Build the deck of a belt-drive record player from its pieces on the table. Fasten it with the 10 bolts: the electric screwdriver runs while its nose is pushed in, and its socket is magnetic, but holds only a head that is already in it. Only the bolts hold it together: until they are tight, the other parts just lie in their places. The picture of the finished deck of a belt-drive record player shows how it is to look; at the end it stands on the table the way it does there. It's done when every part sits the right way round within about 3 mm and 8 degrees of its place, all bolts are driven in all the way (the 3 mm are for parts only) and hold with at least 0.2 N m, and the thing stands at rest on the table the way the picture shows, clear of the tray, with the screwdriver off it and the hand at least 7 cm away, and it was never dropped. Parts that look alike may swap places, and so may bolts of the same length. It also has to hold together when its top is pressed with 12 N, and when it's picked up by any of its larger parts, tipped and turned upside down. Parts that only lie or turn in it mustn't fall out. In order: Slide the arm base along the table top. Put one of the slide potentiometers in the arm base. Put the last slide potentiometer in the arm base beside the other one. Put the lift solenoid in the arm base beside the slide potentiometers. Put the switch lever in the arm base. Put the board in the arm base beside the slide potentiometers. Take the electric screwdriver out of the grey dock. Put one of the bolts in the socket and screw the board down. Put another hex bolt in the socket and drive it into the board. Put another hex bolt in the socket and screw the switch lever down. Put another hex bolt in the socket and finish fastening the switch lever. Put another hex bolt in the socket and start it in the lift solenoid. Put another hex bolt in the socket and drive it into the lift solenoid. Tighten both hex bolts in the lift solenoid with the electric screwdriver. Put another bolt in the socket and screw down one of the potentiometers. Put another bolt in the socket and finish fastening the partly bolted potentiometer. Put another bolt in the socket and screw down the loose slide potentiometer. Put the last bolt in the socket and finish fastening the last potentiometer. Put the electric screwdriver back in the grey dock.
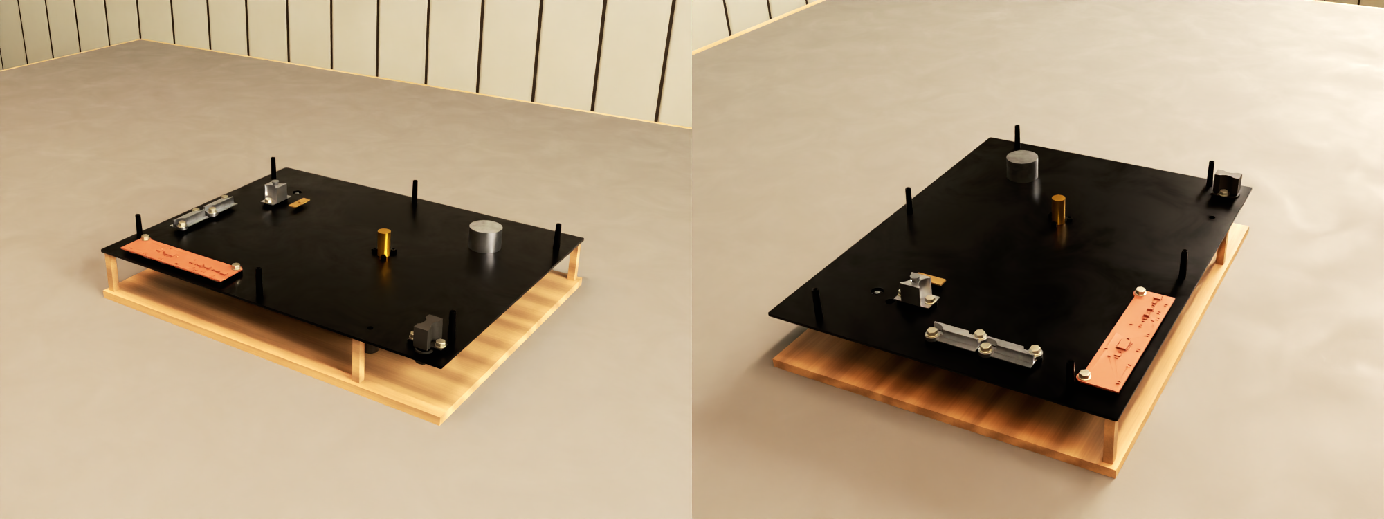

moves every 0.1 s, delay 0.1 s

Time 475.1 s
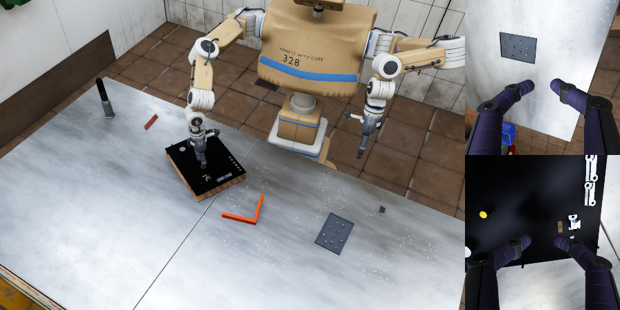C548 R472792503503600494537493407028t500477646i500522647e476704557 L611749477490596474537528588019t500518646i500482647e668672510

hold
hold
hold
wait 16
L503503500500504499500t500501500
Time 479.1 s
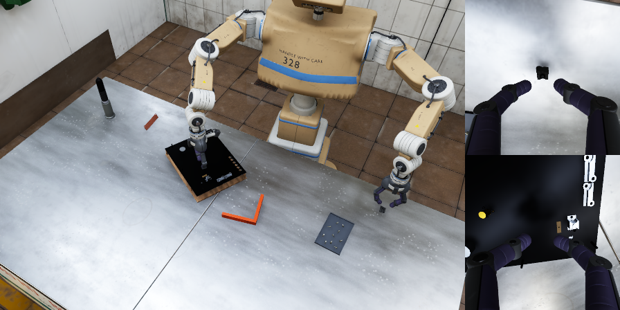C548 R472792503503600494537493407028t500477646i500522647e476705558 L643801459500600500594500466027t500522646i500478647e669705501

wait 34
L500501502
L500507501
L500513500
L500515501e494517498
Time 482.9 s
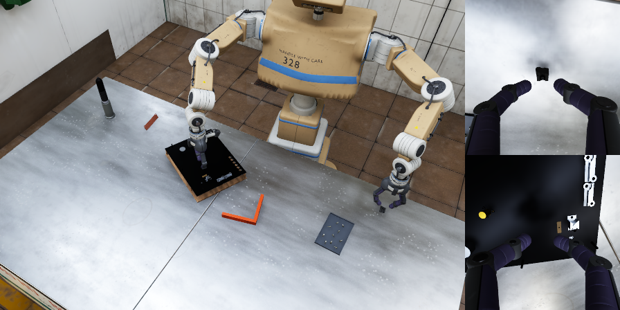C548 R472792503503600494537493407028t500478646i500522647e476705558 L643804459500600501594500466027t500522646i500478647e668707500

L501515502
L501512502
L500508502
hold
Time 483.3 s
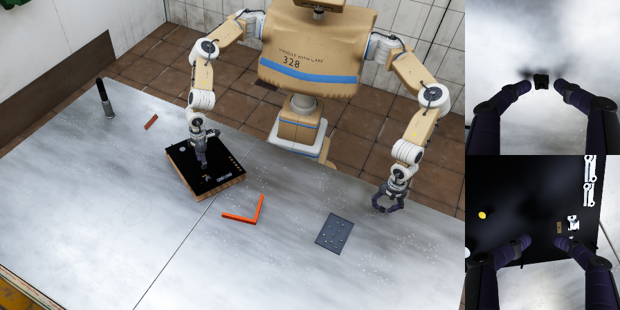C548 R472792503503600494537493408028t500477646i500522647e476704558 L644810459500600501594500466027t500522646i500478647e667712500

hold
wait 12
L500499501
L500500501
L500501502
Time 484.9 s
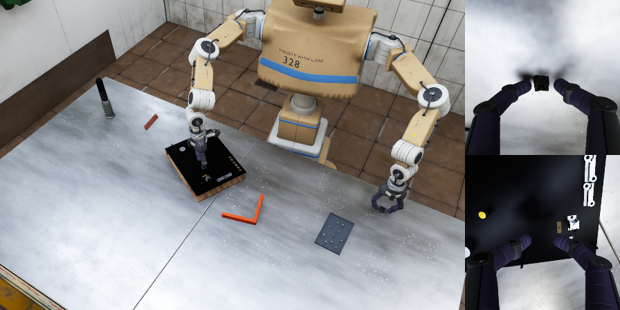C548 R472792503503600494537493407028t500477646i500522647e476704558 L644810459500600500594500466027t500522646i500478647e667712500

L499501502
L499501502
L500498502
L500498502i500499500
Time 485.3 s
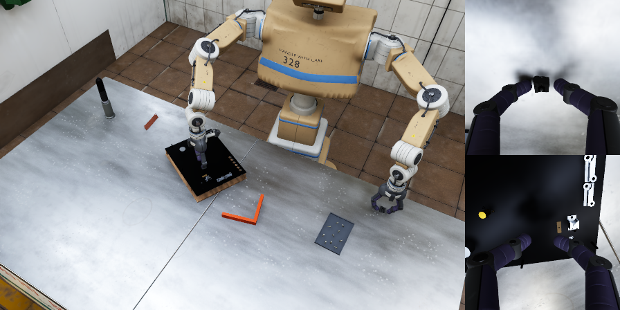C548 R472792503503600494537493407028t500477646i500522647e476704558 L644811459500600500594500466027t500522646i500479647e667712500

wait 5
L499498502
Lt500499500i500501500
Lt500495500i500505500
L500498501
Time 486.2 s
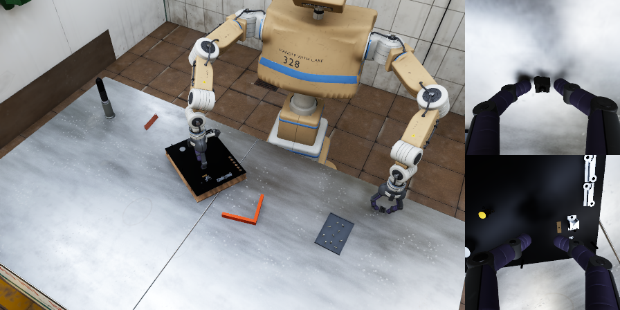C548 R472792503503600494537493407028t500477646i500522647e476704558 L643811459500600500594500466026t500522646i500479647e667712500

Lt500495500i500505500
Lt500495500i500505500
Lt500495500i500505500
Lt500499499i500502499
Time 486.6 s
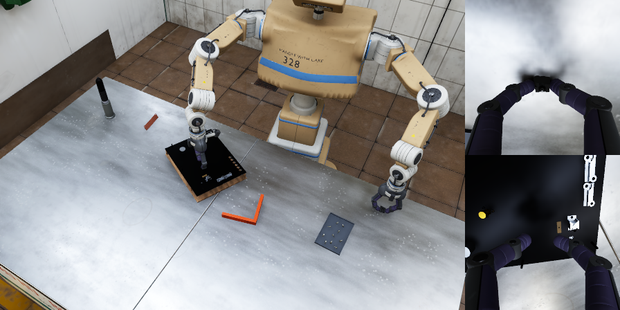C548 R472792503503600494537493407028t500477646i500522647e476704558 L644811459500600500594500466015t500516646i500484647e667712500

Lt500496498i500508497
Lt500491496i500514494
Lt500489495i500516493
Lt500489496
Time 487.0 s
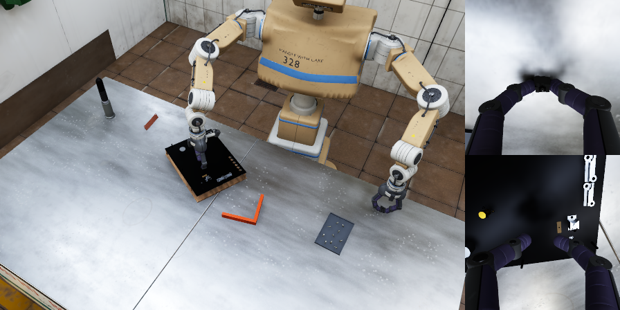C548 R472792503503600494537493407028t500477646i500522647e476704558 L644811459500600500594500466013t500515646i500485646e667712500

hold
hold
hold
hold
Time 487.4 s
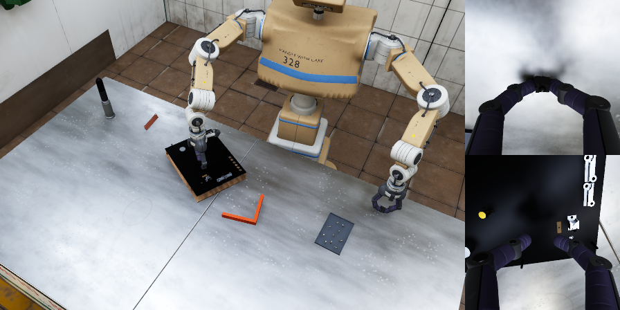C548 R472792503503600494537493407028t500477646i500522647e476704558 L644811459500600500594500466013t500515646i500485646e667712500

hold
hold
hold
hold
hold
hold
hold
hold
hold
hold
hold
hold
hold
Li500515494
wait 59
R501498502500499500500
R505497503499493499500 L500491502
R510495503498486498500 L499481502
R517492504496477497500 L498470503500501500500
R524491504494469496500 L497462506501502501500
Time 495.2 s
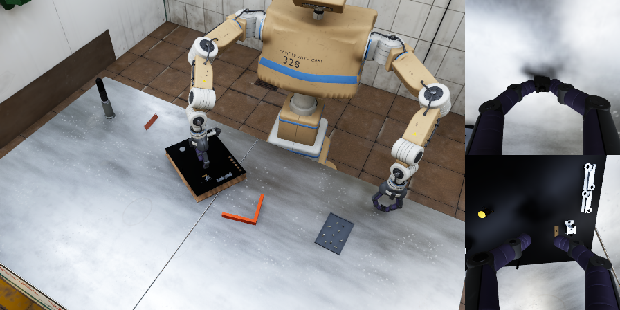C548 R475791503506600493550491414028t500477646i500522647e473702560 L643806459500600500594500465013t500515646i500485646e669708500

R528490504493463496500 L491461509502506504500
R529490505492461496500i500499500 L484467511503511507500
R529490506491461497500i500499500 L475475514505517511500
R527490507490461497500e493490508 L468482518506522515500
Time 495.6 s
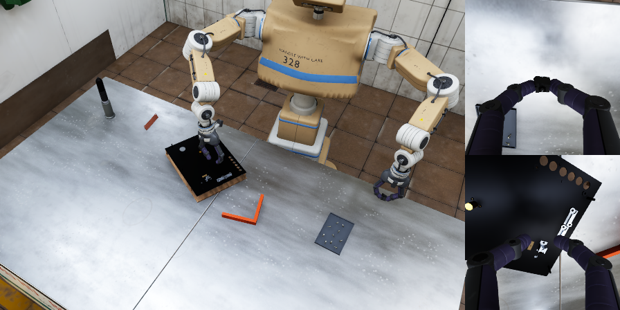C548 R487787504516598488587480454027t500477646i500522647e468698564 L638792462493600504589508454013t500515646i500485646e672701502

R527489506489462497500 L464489520505525518500
R528488506488462498500 L463494521503526520500
R529488505486462499500i500501500 L461494523502526521500
R529488505485462499500 L461493524500525522500
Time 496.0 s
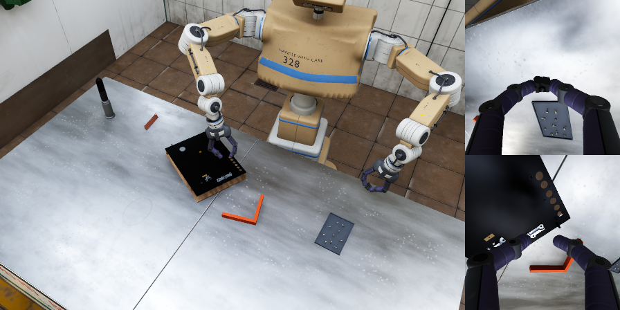C548 R498783506526595483596476512027t500477646i500521647e466694568 L622788471471594517561532428013t500515646i500485646e674703502

R529488505485462499500 L460492523498525524500e501507500
R528489505484463500500i500499500 L460492521497524525500
R529490504482464501500t500503499i500494498 L459492520496522525500
R529491504482465501500t500506499i500489497 L460494520495521525500
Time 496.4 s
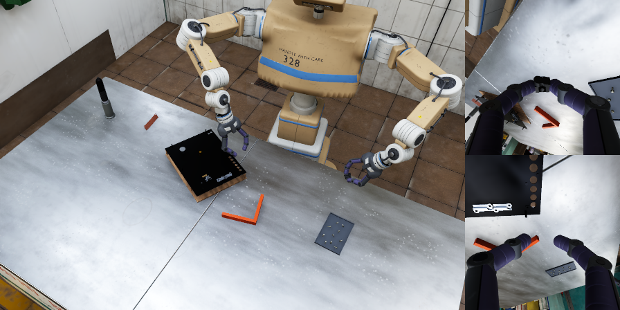C548 R510779507536591479574486565027t500478646i500521647e464692570 L605784480449581529519543412013t500515646i500485646e674706502

R529490504481464502500t500500501i500501500 L459495520493520527500
R528490505479465502500t500498501e501496501 L459496519492518528500
R527489505478466502500i500506502 L460495520491516528500
R528488505477466503500 L459494521489515528500
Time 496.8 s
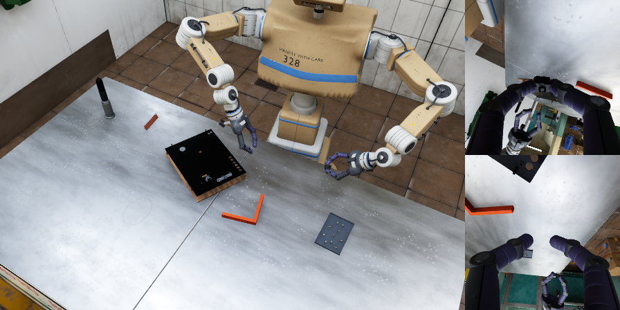C548 R522775507545585474531512594024t500479646i500519646e464690570 L587782489432561540477534409013t500515646i500485646e672715502

R527488505477467504500 L461493521489513528500
R526489506476468504500 L465494520490510525500
R527489505475468504500 L472496516492507520500
R528490504474469504500e505499496 L481498511494504514500
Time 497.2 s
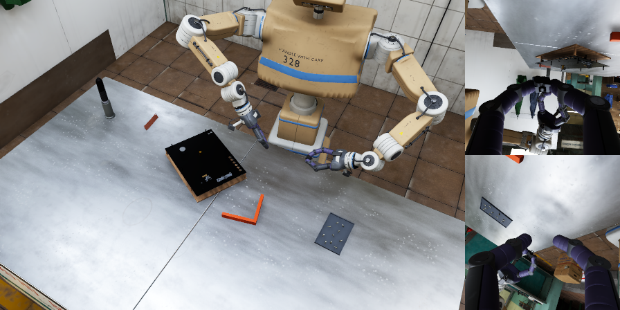C548 R534771508553579469483545588026t500478646i500521647e465689570 L571779498421540546452507412012t500515646i500485646e668724502

R528490503474471505500 L491499506497501507500
R527490503473472506500t500501500 L497499503499500503500
R526495502478477505500
R523502499484484503500
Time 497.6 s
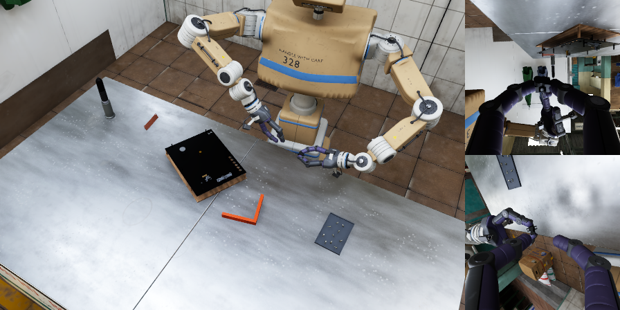C548 R546766507560572465447569550025t500479646i500521647e468689567 L568779499418534547450499413012t500515646i500485646e667727502

R521507495490491501500
R520511494494495501500
R517511495
R512509495
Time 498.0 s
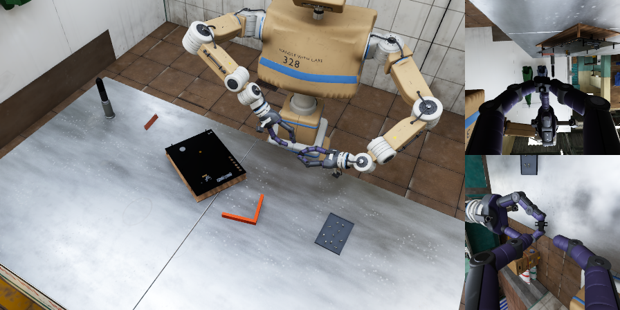C548 R556770505563569464440572533025t500479646i500521647e474693561 L568779499418533547450499413012t500515646i500485646e667727502

R506505498
hold
R500499502
hold
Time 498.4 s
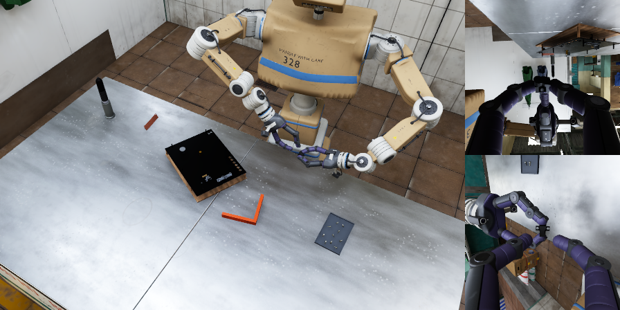C548 R558772503563569464440573533025t500479646i500521647e475695560 L568779499418533547450499413012t500515646i500485646e667727502

Li500514495
hold
Lt500489495
Li500515494
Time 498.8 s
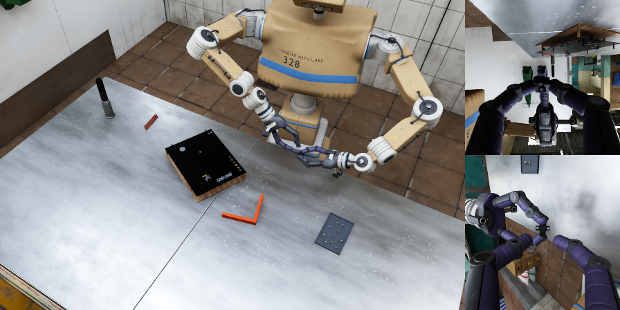C548 R558772503563569464440573533025t500479646i500521647e475695560 L568779499418533547450499413013t500514645i500485646e667727502

Lt500490496
hold
hold
hold
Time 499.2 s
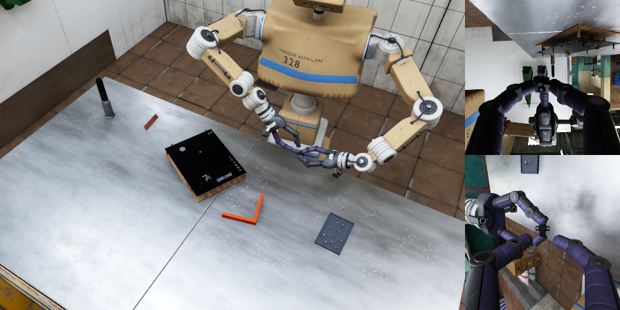C548 R558772503563569464440573533025t500479646i500521647e475695560 L568779499418533547450499413012t500514645i500485646e667727502

hold
hold
hold
hold
hold
hold
hold
hold
hold
hold
Li500516494
hold
hold
hold
hold
hold
hold
hold
hold
hold
hold
hold
hold
hold
hold
hold
hold
hold
hold
hold
hold
hold
hold
hold
hold
hold
hold
hold
hold
hold
hold
Li500516493
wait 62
R501500501
R506504499499499500500
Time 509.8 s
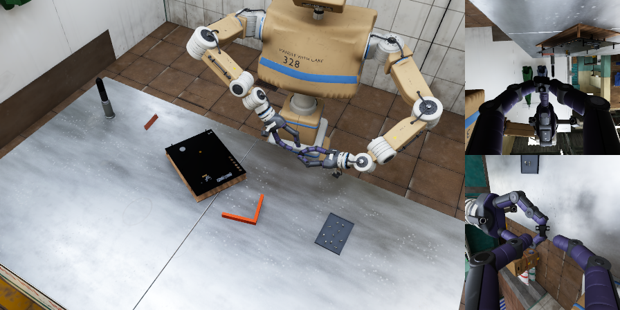C548 R558772503563569464440573533025t500479646i500521647e475695560 L568779499418533547450499413012t500514645i500485646e667727502

R510507498499499501500t500502499i500497499
R510509497t500505499i500492498
R508508497t500508498i500488496
R507507498t500510497i500486495
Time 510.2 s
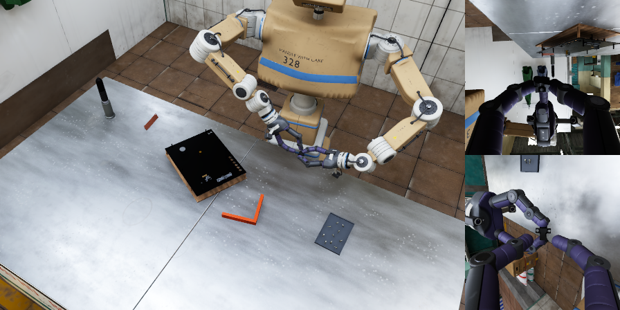C548 R562776502563569464439572532017t500483645i500516645e479698557 L568779499418533547450499413012t500514645i500485646e667727502

R506504499t500498501i500503502
hold
R501500501i500510504
hold
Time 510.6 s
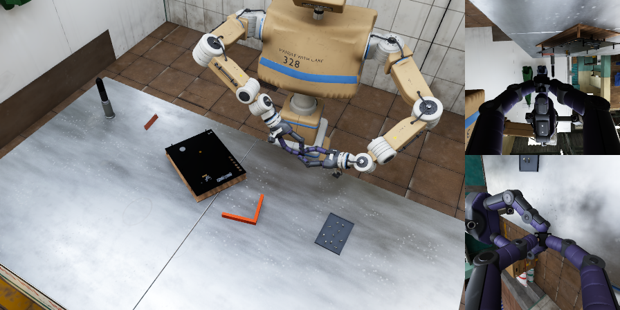C548 R564778501563569464439572532015t500483645i500515646e480699555 L568779499418533547450499413012t500514645i500485646e667727502

Ri500502500
hold
Ri500499500
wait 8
R499499500
hold
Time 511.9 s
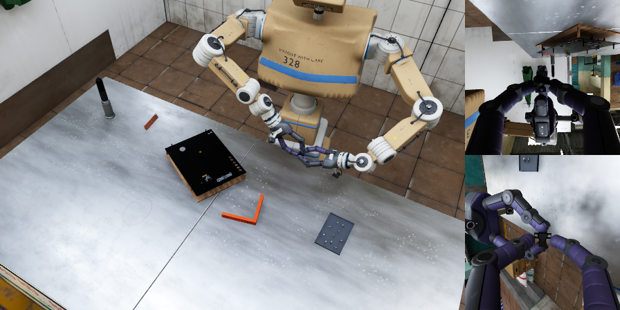C548 R564778501563569464439572532018t500482646i500517647e480699555 L568779499418533547450499413012t500514645i500485646e667727502

R499499501
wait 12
Rt500503500i500496500
Rt500504500i500495500
Rt500504500i500495500
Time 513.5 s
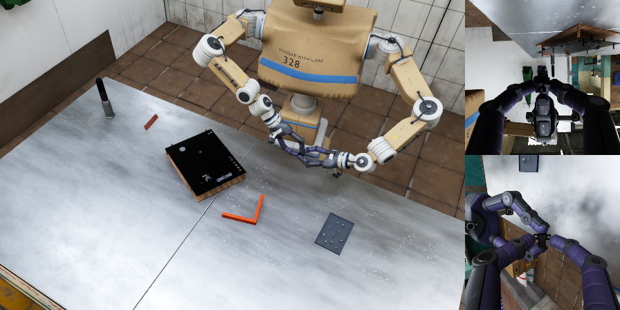C548 R564778500563569464439572532013t500485646i500515647e480699555 L568779499418533547450499413012t500514645i500485646e667727502

Rt500504500i500494500
Rt500504500i500494500
Rt500504500i500494500
Rt500505500i500499499
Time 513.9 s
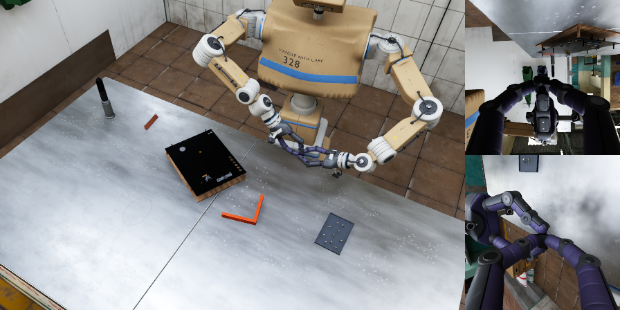C548 R564778500563569464439572532004t500489646i500510647e480699555 L568779499418533547450499413012t500514645i500485646e667727502

Rt500503499i500494497
Rt500506497i500487494
Rt500509495i500482492
hold
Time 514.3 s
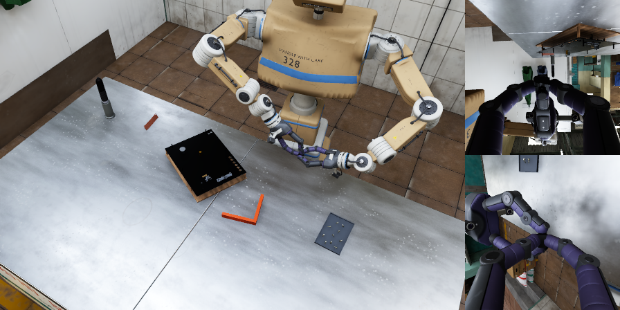C548 R564778500563569464439572532001t500490646i500508646e480699555 L568779499418533547450499413012t500514645i500485646e667727502

Rt500510495
hold
hold
R499498501
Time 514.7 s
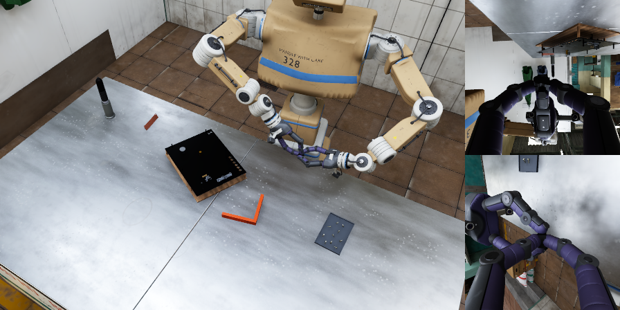C548 R564778500563569464439572532001t500490645i500508646e480699555 L568779499418533547450499413012t500514645i500485646e667727502

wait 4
Lt500493497i500512495
Lt500498499i500504499
Lt500501500i500499500
Lt500503500i500497500
Lt500504500i500495500
Lt500506500i500494500
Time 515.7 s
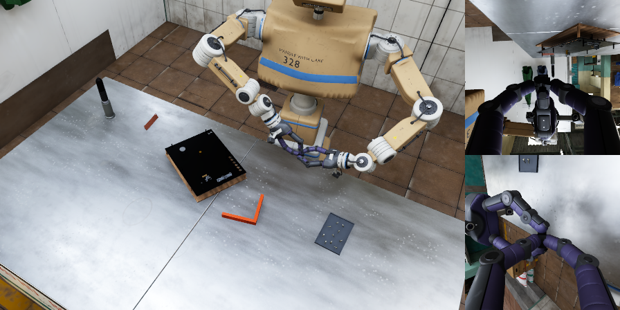C548 R564778500563569464439572532001t500490645i500508646e480699555 L568779499418533547450499413018t500518646i500483646e667727502

Li500496500
Lt500502500
hold
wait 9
L504497499
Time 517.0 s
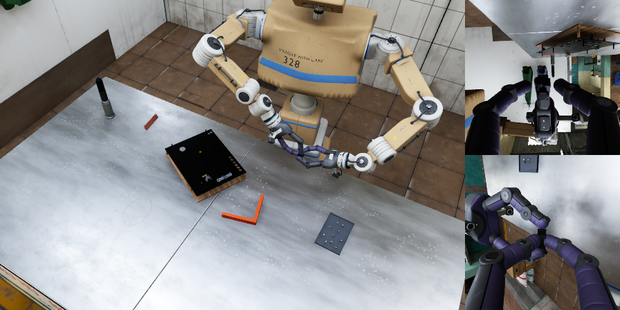C548 R564778500563569464439572532001t500490645i500508646e480699555 L568779499418533547450499413027t500522646i500478646e667727502

L510494496
L515493493
L517492492
L515492493
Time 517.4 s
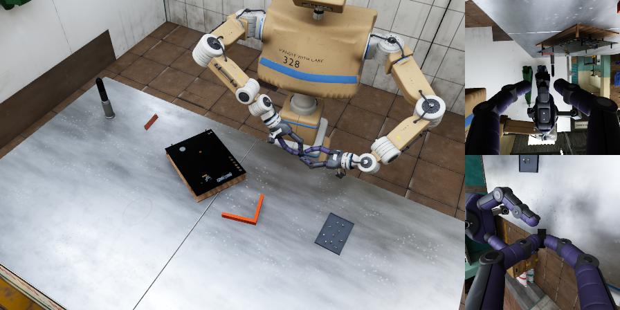C548 R564778500563569464439572532001t500490645i500508646e480699555 L573777497418533547450499413027t500522646i500478646e671725503

L512494495
L506496498
hold
hold
